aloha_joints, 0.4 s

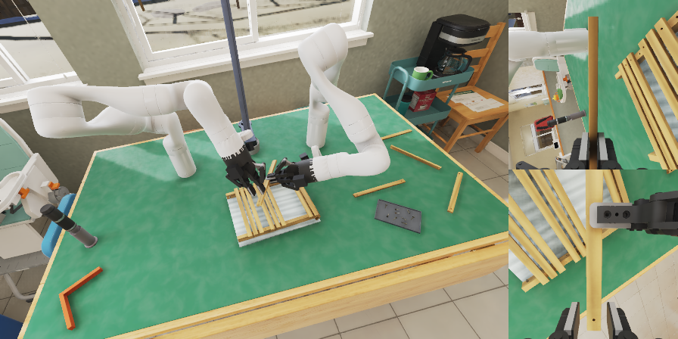R joints -20 53 -98 109 -108 -67 60, 458 -49 243, 30 31 -90, 37 83 41, 26. L joints 29 48 36 105 -74 101 -104, 401 23 201, -38 -84 -40, 30 30 -91, 6. Camera 908 -96 795, -69 8 -72, 21 97 -10
[0.511, 0.839, 0.631, 1.830, -1.299, 1.764, -1.819, 0.07, -0.356, 0.920, -1.710, 1.908, -1.892, -1.166, 1.039, 0.30]

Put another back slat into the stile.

[0.511, 0.839, 0.630, 1.830, -1.299, 1.764, -1.818, 0.00, -0.339, 0.947, -1.683, 1.926, -1.841, -1.144, 1.008, 0.30]
